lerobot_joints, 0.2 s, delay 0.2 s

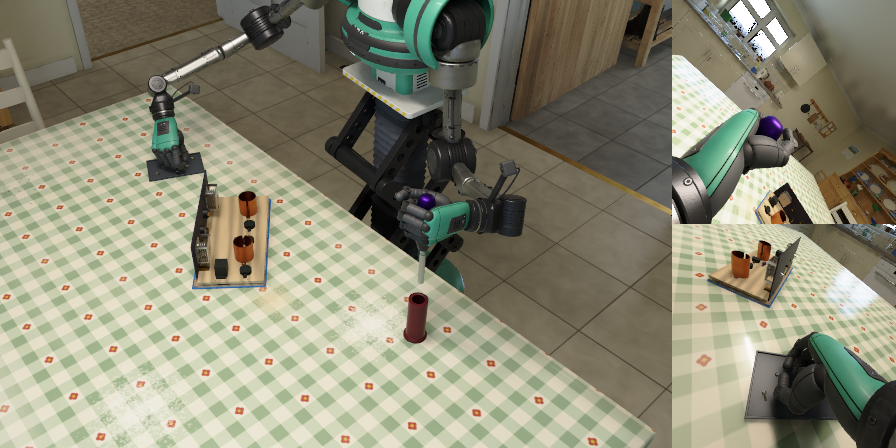R joints 31 40 -29 59 90 -71 -62, 474 -296 7, -23 16 -96, 57 82 0, 0, tips 18 37 105, 19 59 106, 6 44 72, -10 41 64, -21 39 58. L joints 7 7 67 102 97 -88 17, 364 461 323, 49 -87 7, -86 -50 -12, 0, tips 35 -63 103, 20 -36 70, 6 -35 70, -9 -31 66, -22 -29 64. Torso joints 318. Base. Camera 989 1219 1069, -43 -64 -63, -83 56 -1
{"right_j1.pos": 30.9, "right_j2.pos": 40.1, "right_j3.pos": -29.2, "right_j4.pos": 59.5, "right_j5.pos": 89.7, "right_j6.pos": -70.8, "right_j7.pos": -61.9, "right_grip.pos": 0, "right_thumb_x.pos": 18.0, "right_thumb_y.pos": 36.6, "right_thumb_z.pos": 104.7, "right_index_x.pos": 18.7, "right_index_y.pos": 58.5, "right_index_z.pos": 105.7, "right_middle_x.pos": 6.4, "right_middle_y.pos": 43.8, "right_middle_z.pos": 72.0, "right_ring_x.pos": -9.6, "right_ring_y.pos": 40.6, "right_ring_z.pos": 64.4, "right_little_x.pos": -21.1, "right_little_y.pos": 39.3, "right_little_z.pos": 57.9, "left_j1.pos": 6.9, "left_j2.pos": 7.3, "left_j3.pos": 66.8, "left_j4.pos": 102.4, "left_j5.pos": 96.6, "left_j6.pos": -87.7, "left_j7.pos": 17.4, "left_grip.pos": 0, "left_thumb_x.pos": 35.4, "left_thumb_y.pos": -62.8, "left_thumb_z.pos": 103.2, "left_index_x.pos": 19.8, "left_index_y.pos": -36.1, "left_index_z.pos": 69.6, "left_middle_x.pos": 5.5, "left_middle_y.pos": -35.2, "left_middle_z.pos": 69.9, "left_ring_x.pos": -9.1, "left_ring_y.pos": -31.1, "left_ring_z.pos": 66.1, "left_little_x.pos": -21.7, "left_little_y.pos": -29.5, "left_little_z.pos": 64.2, "t1.pos": 317.8, "forward.pos": 0.0, "left.pos": 0.0, "turn_left.pos": 0.0}

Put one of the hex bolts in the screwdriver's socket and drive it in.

{"right_j1.pos": 30.7, "right_j2.pos": 39.9, "right_j3.pos": -29.2, "right_j4.pos": 59.2, "right_j5.pos": 89.8, "right_j6.pos": -70.5, "right_j7.pos": -62.3, "right_grip.pos": 2, "right_thumb_x.pos": 17.3, "right_thumb_y.pos": 34.0, "right_thumb_z.pos": 106.2, "right_index_x.pos": 18.1, "right_index_y.pos": 60.7, "right_index_z.pos": 107.2, "right_middle_x.pos": 6.5, "right_middle_y.pos": 42.8, "right_middle_z.pos": 73.3, "right_ring_x.pos": -9.5, "right_ring_y.pos": 40.2, "right_ring_z.pos": 64.8, "right_little_x.pos": -20.5, "right_little_y.pos": 39.0, "right_little_z.pos": 58.2, "left_j1.pos": 6.8, "left_j2.pos": 7.4, "left_j3.pos": 66.7, "left_j4.pos": 102.6, "left_j5.pos": 96.4, "left_j6.pos": -87.7, "left_j7.pos": 17.4, "left_grip.pos": 0, "left_thumb_x.pos": 34.2, "left_thumb_y.pos": -64.9, "left_thumb_z.pos": 102.0, "left_index_x.pos": 20.6, "left_index_y.pos": -46.0, "left_index_z.pos": 57.5, "left_middle_x.pos": 4.6, "left_middle_y.pos": -42.1, "left_middle_z.pos": 56.7, "left_ring_x.pos": -9.7, "left_ring_y.pos": -40.1, "left_ring_z.pos": 50.0, "left_little_x.pos": -22.0, "left_little_y.pos": -39.0, "left_little_z.pos": 44.5, "t1.pos": 317.9, "forward.pos": 0.0, "left.pos": 0.0, "turn_left.pos": 0.0}
